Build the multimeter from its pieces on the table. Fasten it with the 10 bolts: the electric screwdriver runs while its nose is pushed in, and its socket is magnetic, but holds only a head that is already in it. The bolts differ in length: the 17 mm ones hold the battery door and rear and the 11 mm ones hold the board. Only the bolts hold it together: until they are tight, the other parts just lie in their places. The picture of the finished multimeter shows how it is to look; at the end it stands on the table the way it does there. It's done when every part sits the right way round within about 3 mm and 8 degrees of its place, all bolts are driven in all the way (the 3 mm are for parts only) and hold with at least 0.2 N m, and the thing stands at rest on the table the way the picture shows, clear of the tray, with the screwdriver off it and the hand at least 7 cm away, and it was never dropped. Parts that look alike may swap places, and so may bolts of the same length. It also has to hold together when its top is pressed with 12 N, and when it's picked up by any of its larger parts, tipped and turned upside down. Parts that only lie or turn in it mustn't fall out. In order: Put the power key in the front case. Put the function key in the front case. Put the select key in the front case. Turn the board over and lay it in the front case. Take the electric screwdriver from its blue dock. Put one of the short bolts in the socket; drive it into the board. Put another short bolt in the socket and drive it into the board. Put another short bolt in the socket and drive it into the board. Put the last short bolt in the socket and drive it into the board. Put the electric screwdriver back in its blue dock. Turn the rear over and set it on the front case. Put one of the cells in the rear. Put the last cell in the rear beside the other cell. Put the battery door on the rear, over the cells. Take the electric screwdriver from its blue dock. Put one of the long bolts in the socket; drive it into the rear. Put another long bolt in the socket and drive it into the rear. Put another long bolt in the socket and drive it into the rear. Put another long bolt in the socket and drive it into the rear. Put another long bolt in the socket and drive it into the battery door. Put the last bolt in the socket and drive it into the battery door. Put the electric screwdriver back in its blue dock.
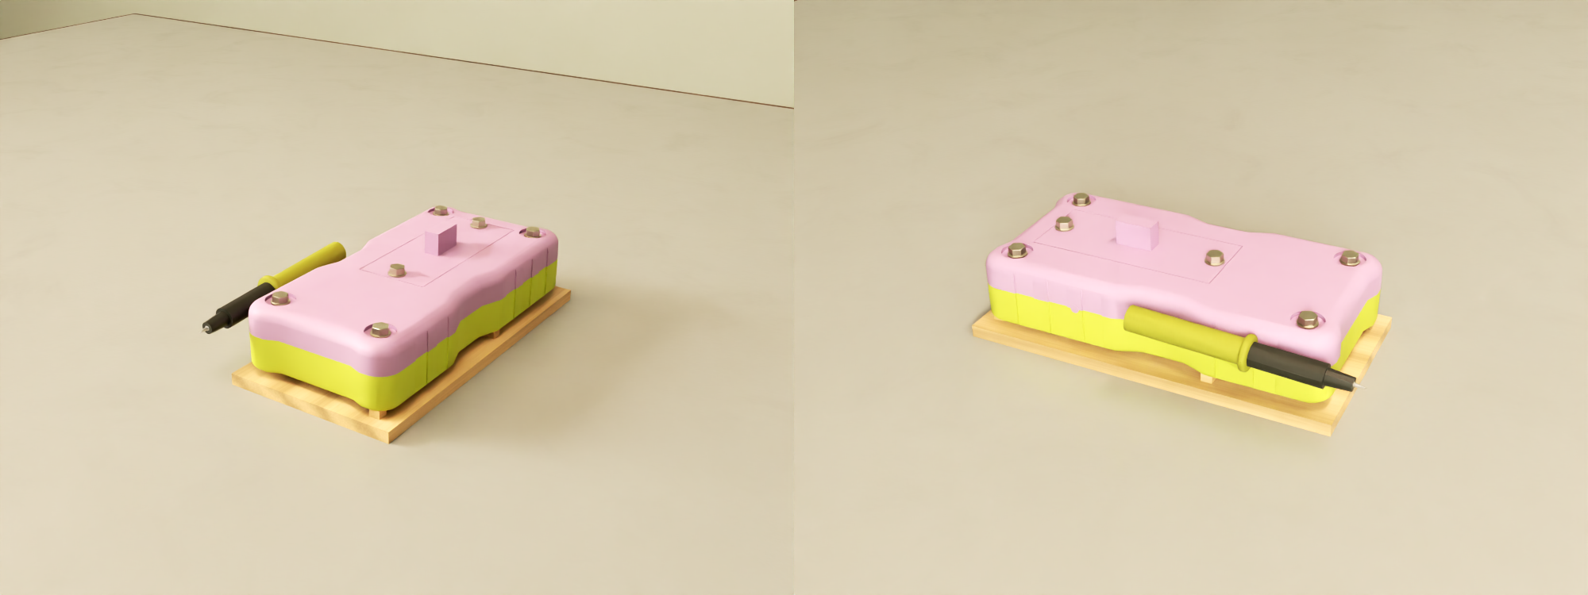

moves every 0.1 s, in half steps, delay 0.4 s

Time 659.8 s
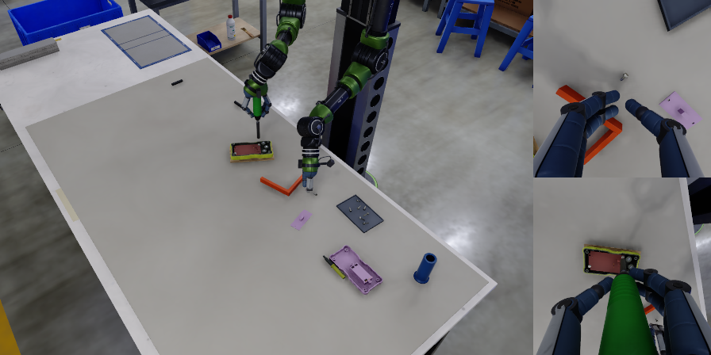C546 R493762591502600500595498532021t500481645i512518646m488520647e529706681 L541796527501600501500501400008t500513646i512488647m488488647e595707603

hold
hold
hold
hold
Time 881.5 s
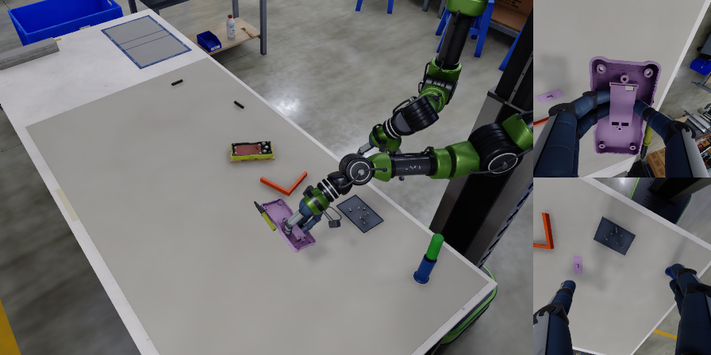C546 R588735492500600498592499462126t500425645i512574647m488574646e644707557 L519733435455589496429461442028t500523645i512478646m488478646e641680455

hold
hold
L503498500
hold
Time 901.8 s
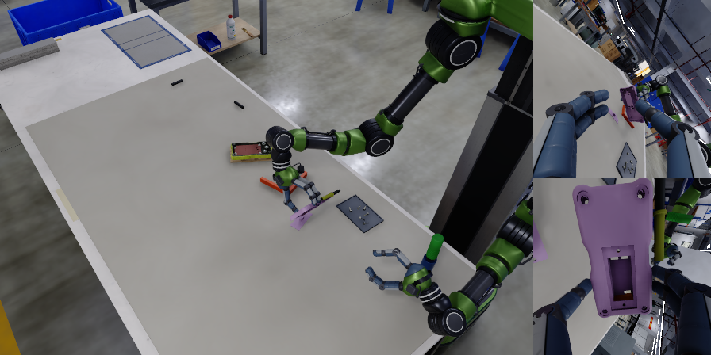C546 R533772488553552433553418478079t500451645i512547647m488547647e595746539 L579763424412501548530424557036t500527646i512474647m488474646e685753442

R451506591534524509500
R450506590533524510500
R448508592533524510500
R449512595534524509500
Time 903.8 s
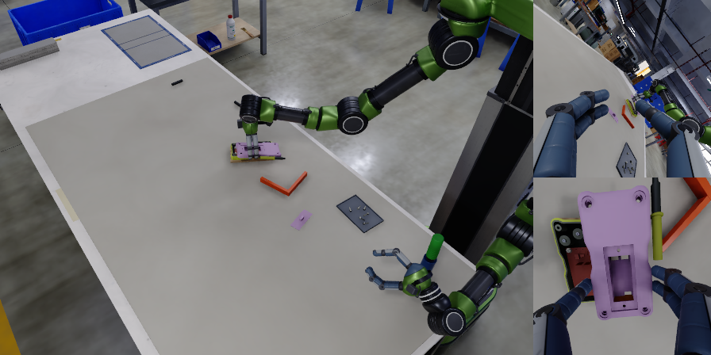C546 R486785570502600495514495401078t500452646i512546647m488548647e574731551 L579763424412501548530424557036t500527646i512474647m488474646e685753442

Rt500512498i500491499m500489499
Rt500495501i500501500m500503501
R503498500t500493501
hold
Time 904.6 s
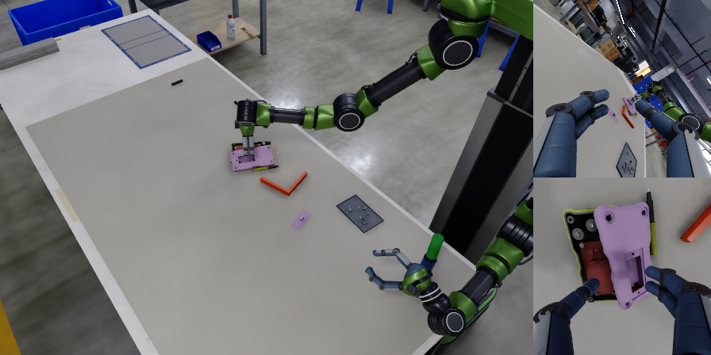C546 R484789573500600500510500401066t500458646i512541647m488541647e573729552 L579763424412501548530424557036t500527646i512474647m488474646e685753442

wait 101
R503496500503500500500t500507500i500493500m500493500
R501494496510498500500t500512500i500488500m500488500
R500492490523496503500t500512500i500488500m500488500
R498490483540492504500t500502500i500498500m500498500
R499492479553488504500t500511497i500491498m500491498
R497494475562486503500t500523493i500482495m500482495
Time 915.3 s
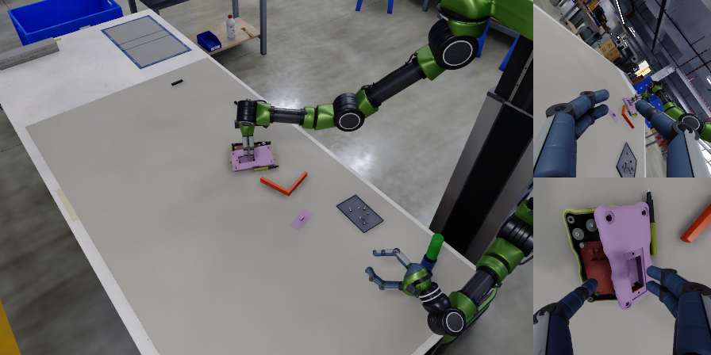C546 R484789573500600501510501401061t500461646i512538647m488538647e572729551 L579763424412501548530424557036t500527646i512474647m488474646e685753442

R497498478559488503500t500531487i500475492m500475492
R498498483548490504500t500495502i500502501m500502501
R500500490532494505500i500511504m500511504
R502500494516496502500
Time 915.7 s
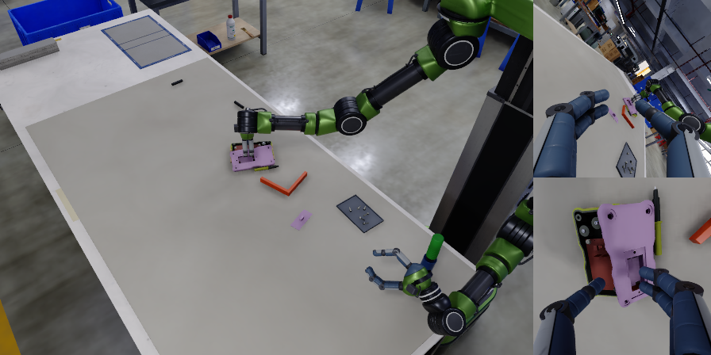C546 R484788571498597524515524404038t500473644i512528646m488527646e573730544 L579763424412501548530424557036t500527646i512474647m488474646e685753442

hold
R503496500t500498501
hold
hold
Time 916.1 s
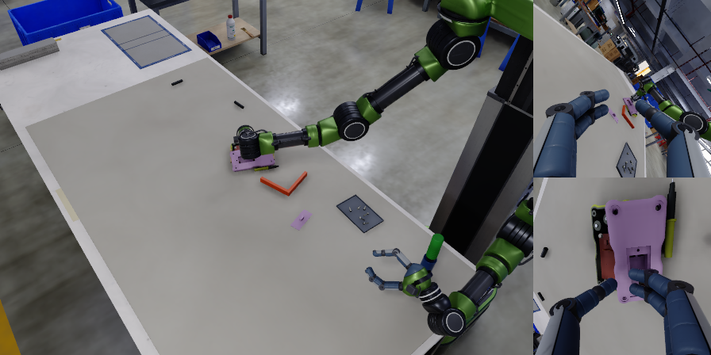C546 R483788569494587549519549415029t500477644i512523646m488523646e573729539 L579763424412501548530424557036t500527646i512474647m488474646e685753442

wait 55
R503500502
R502506504
R504512508
R503518512501500498500
R505520514
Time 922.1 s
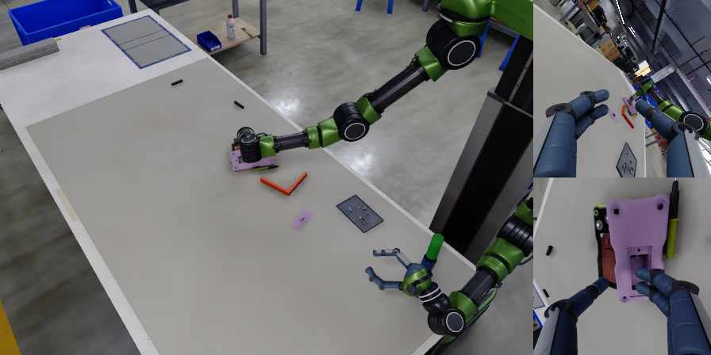C546 R483788569494586550520550416036t500473645i512526646m488526647e573729539 L579763424412501548530424557036t500527646i512474647m488474646e685753442

R503516512
R502510507502502501500
R502504504
hold
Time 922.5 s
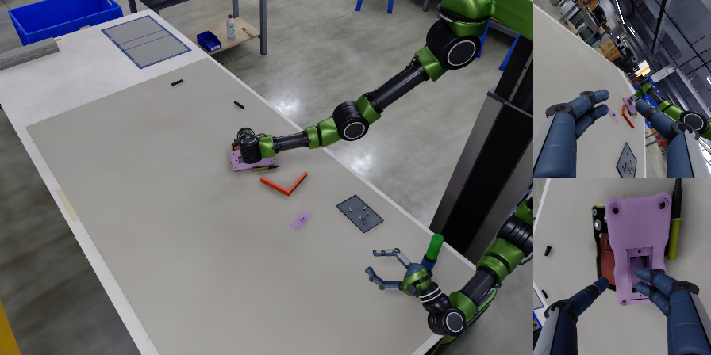C546 R483791570495586550520550416036t500473645i512526646m488526647e571727539 L579763424412501548530424557036t500527646i512474647m488474646e685753442

hold
R504496501
hold
hold
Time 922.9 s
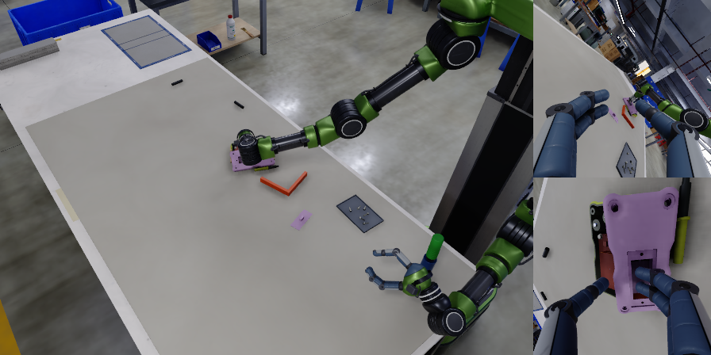C546 R483793572495586551519551416036t500473645i512526646m488526647e570726539 L579763424412501548530424557036t500527646i512474647m488474646e685753442

hold
hold
R503498500
R502500501
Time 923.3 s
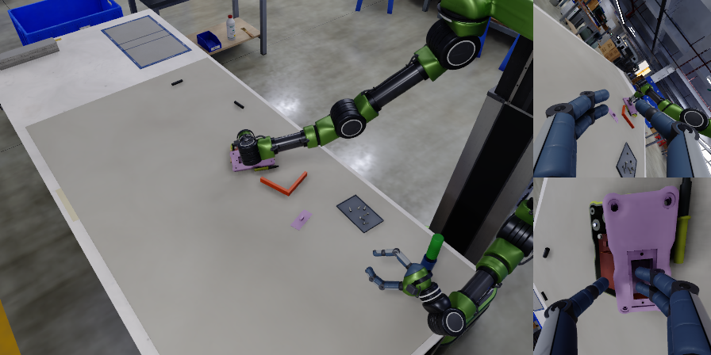C546 R483793572495586551519551416036t500473645i512526646m488526647e570726539 L579763424412501548530424557036t500527646i512474647m488474646e685753442

R502502501
R503502502
R503502502500498500500
R503502502
R503502502
R503502502
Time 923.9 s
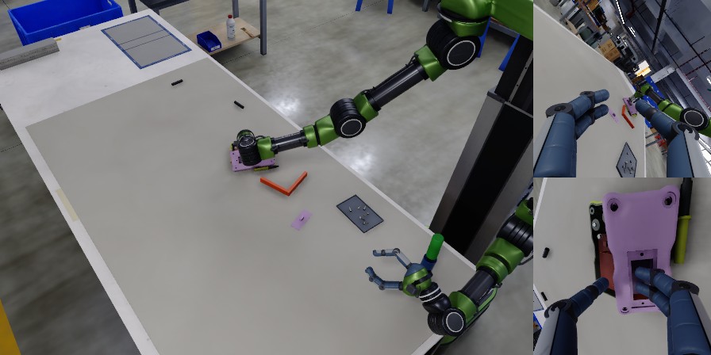C546 R482793572495586551519551416036t500473645i512526646m488526647e569725539 L579763424412501548530424557036t500527646i512474647m488474646e685753442

R503502502
R500502503
hold
R502500501
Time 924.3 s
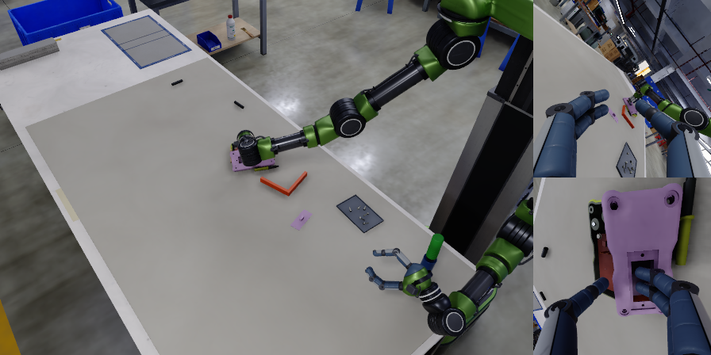C546 R482794572495586551520551416036t500473645i512526646m488526647e569725539 L579763424412501548530424557036t500527646i512474647m488474646e685753442

hold
hold
hold
hold
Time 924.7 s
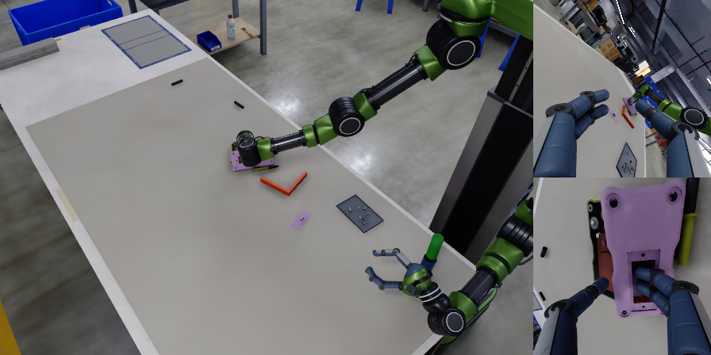C546 R482795573495586551520551416036t500473645i512526646m488526647e568724540 L579763424412501548530424557036t500527646i512474647m488474646e685753442

hold
Rt500507500i500494500m500494500
Rt500512500i500488500m500489500
R504496501t500506500i500495500m500495500
Rt500503498i500498499m500498499
Rt500508496i500495497m500495497
Rt500512495i500492497m500492497
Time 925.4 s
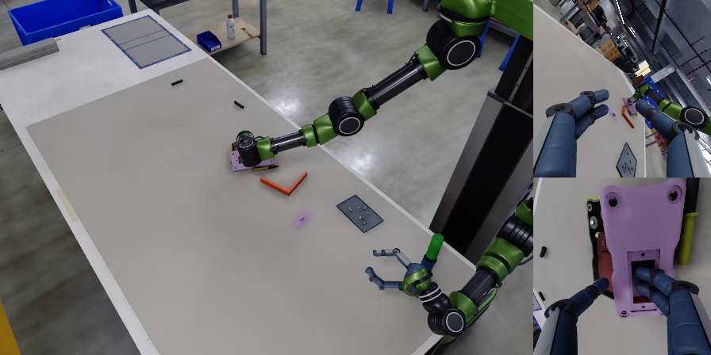C546 R482795573495586551520551416030t500476645i512523647m488523647e568724539 L579763424412501548530424557036t500527646i512474647m488474646e685753442

Rt500511496
Ri500491498m500491498
hold
hold
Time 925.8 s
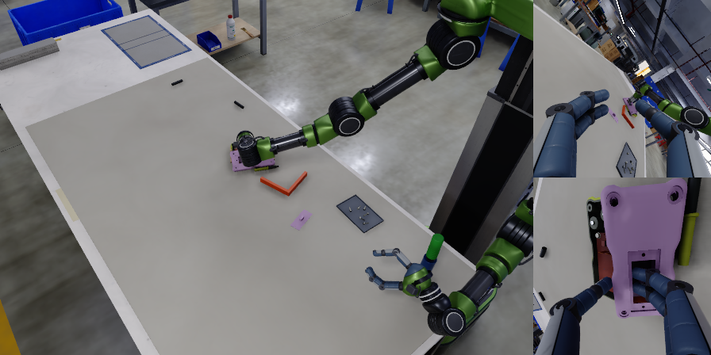C546 R482795573495586551520551416023t500480645i512520646m488520646e568724540 L579763424412501548530424557036t500527646i512474647m488474646e685753442

hold
hold
hold
hold
hold
Rm500491497
hold
hold
hold
hold
hold
hold
hold
Ri500491497
hold
hold
Rt500510497
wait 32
R504494501496500499500
R504490501493502499500
R503484502484504500500
R505480504477504500500
R505480507468506498500
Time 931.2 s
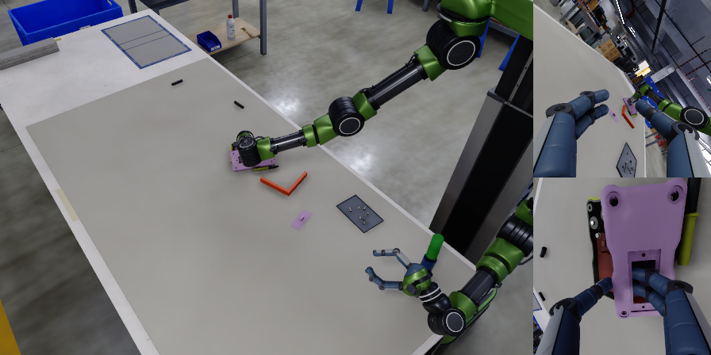C546 R482795573495586551520551416023t500480645i512520646m488519646e569724540 L579763424412501548530424557036t500527646i512474647m488474646e685753442

R505480509463508499500
R504480511458510498500
R505480514457510499500
R504480511458508498500
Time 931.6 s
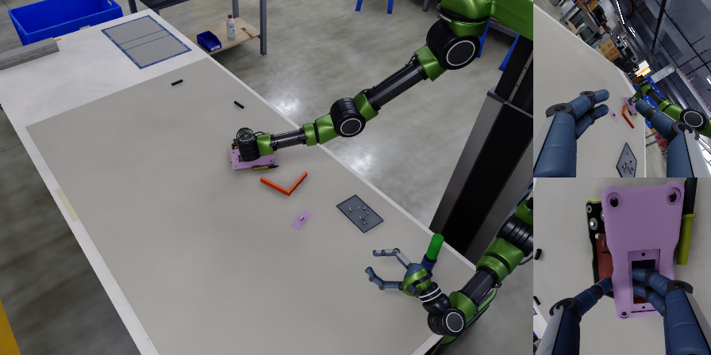C546 R482793573496591542518542411023t500480645i512520646m488519646e571728542 L579763424412501548530424557036t500527646i512474647m488474646e685753442

R505482509460508499500
R505486507467506500500
R503490505477504500500
R502494504487502500500
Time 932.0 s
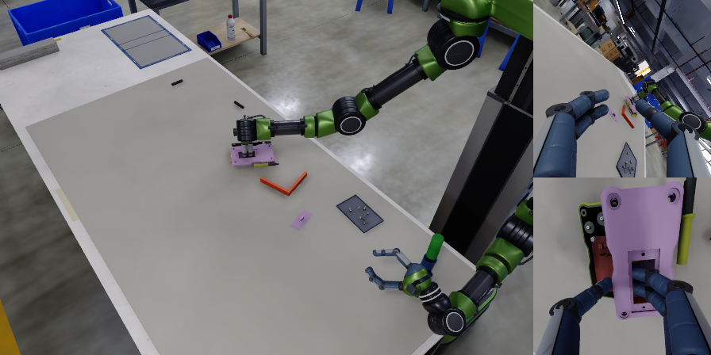C546 R483791574499598519513519403023t500480645i512520646m488519646e572729548 L579763424412501548530424557036t500527646i512474647m488474646e685753442

Rm500491497
R503496500
hold
hold
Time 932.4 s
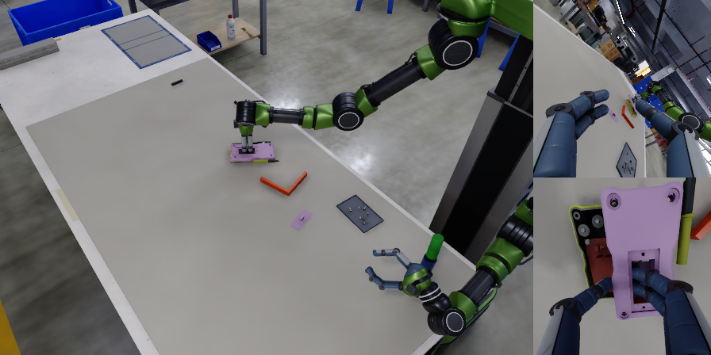C546 R483789575499600501510501401023t500480645i512520646m488519646e572728552 L579763424412501548530424557036t500527646i512474647m488474646e685753442

Rt500510497
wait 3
R504496501
R507494511
R511490521
R516492535
R518498542501500498500
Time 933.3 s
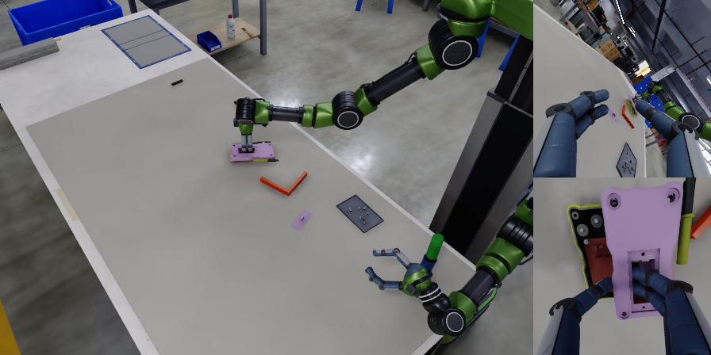C546 R483789575499600500510500400023t500480645i512520646m488519646e572728553 L579763424412501548530424557036t500527646i512474647m488474646e685753442

R516508535
R511514521
R507512508
hold
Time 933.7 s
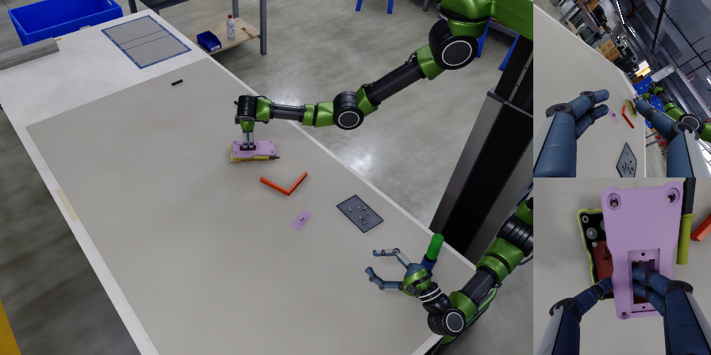C546 R485788580499600500510500400023t500480645i512520646m488519646e573730555 L579763424412501548530424557036t500527646i512474647m488474646e685753442

hold
hold
hold
hold
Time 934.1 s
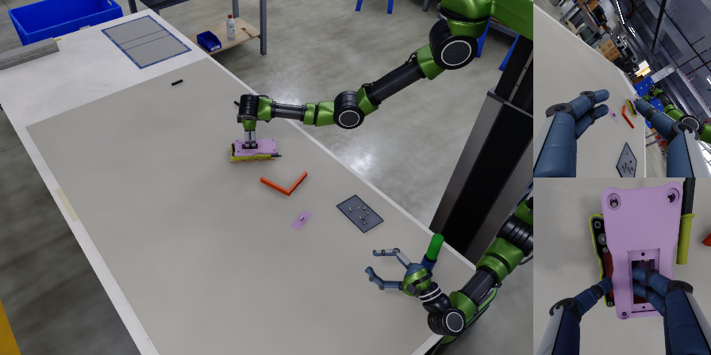C546 R486791583500600500510500400023t500480645i512520646m488519646e574730556 L579763424412501548530424557036t500527646i512474647m488474646e685753442

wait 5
Rt500509498
hold
hold
Rt500510497
hold
hold
